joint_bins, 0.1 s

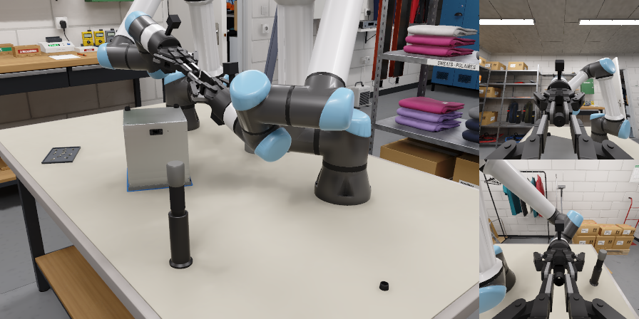R joints 33 14 113 184 38 153, 379 178 1100, 0 94 -33, 100 0 1, 15. L joints -31 8 124 7 36 -30, 379 226 1081, 0 -94 34, -100 0 0, 31. Camera 964 1124 1275, -58 -74 -35, -79 62 0

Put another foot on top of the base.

128 128 128 128 128 128 0 125 128 129 131 130 131 92
